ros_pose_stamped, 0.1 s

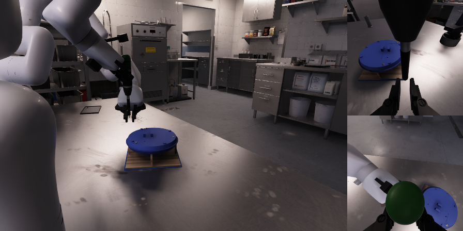R 374 126 255, 71 10 -70, 14 -99 0, 33. L 399 150 97, -41 -78 -47, -88 47 0, 18. Camera 101 -587 343, 54 79 -30, 83 -56 1
right_pose: {position: {x: 0.3738, y: 0.1258, z: 0.2548}, orientation: {x: -0.919, y: -0.066, z: -0.387, w: 0.029}}
right_gripper: {position: 0.0332}
left_pose: {position: {x: 0.3990, y: 0.1505, z: 0.0967}, orientation: {x: 0.443, y: -0.735, z: 0.265, w: 0.440}}
left_gripper: {position: 0.0181}

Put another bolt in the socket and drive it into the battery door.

right_pose: {position: {x: 0.3735, y: 0.1256, z: 0.2555}, orientation: {x: -0.919, y: -0.066, z: -0.387, w: 0.029}}
right_gripper: {position: 0.0000}
left_pose: {position: {x: 0.3991, y: 0.1505, z: 0.0968}, orientation: {x: 0.444, y: -0.735, z: 0.265, w: 0.440}}
left_gripper: {position: 0.0170}
